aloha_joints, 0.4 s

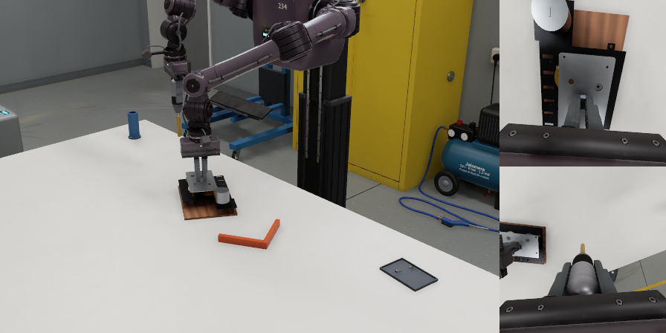R joints 116 28 -115 105 -73 19 4, 464 -105 248, 0 0 -100, -33 -94 0, 35. L joints 89 18 -116 74 -64 6 27, 539 106 66, 0 0 -100, 86 -51 0, 7. Torso joints 747. Base. Camera 1553 1484 842, -60 -69 -40, -75 66 -1
[1.553, 0.309, -2.029, 1.286, -1.117, 0.101, 0.474, 0.07, 2.033, 0.488, -2.001, 1.836, -1.268, 0.336, 0.075, 0.31, 0.747, 0.000, 0.000, 0.000]

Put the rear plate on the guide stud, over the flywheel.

[1.546, 0.307, -2.032, 1.278, -1.112, 0.099, 0.470, 0.00, 2.034, 0.488, -2.000, 1.834, -1.269, 0.338, 0.074, 0.00, 0.748, 0.000, 0.000, 0.001]
